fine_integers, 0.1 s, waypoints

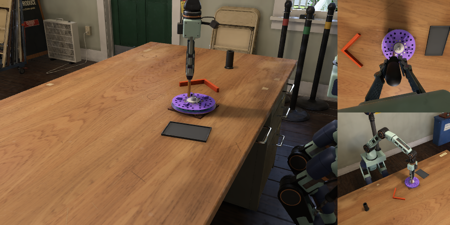R 574 244 149, 1 0 -100, -43 91 0, 32. Base. Camera 110 1312 509, 42 -81 -42, -89 -46 1
57384,24422,14888,-6824,30565,-27,3171,0,0,0

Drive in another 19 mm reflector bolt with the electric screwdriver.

57348,24469,14445,-6841,30655,7,0,6,-69,-1
